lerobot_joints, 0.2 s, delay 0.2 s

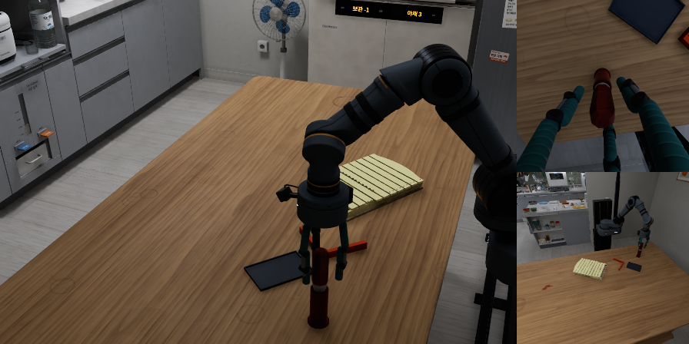R joints -57 32 27 104 -15 57 158, 473 280 143, 0 0 -100, 53 -85 0, 64. Torso joints 710. Base. Camera 192 1249 945, 34 -80 -49, -92 -39 -2
{"j1.pos": -56.8, "j2.pos": 32.2, "j3.pos": 27.2, "j4.pos": 104.3, "j5.pos": -15.4, "j6.pos": 56.8, "j7.pos": 157.9, "grip.pos": 50, "t1.pos": 709.9, "forward.pos": 0.0, "left.pos": 0.0, "turn_left.pos": 0.0}

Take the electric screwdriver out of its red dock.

{"j1.pos": -57.3, "j2.pos": 32.9, "j3.pos": 28.5, "j4.pos": 105.5, "j5.pos": -14.5, "j6.pos": 53.5, "j7.pos": 158.7, "grip.pos": 50, "t1.pos": 709.9, "forward.pos": 0.0, "left.pos": 0.2, "turn_left.pos": 0.0}
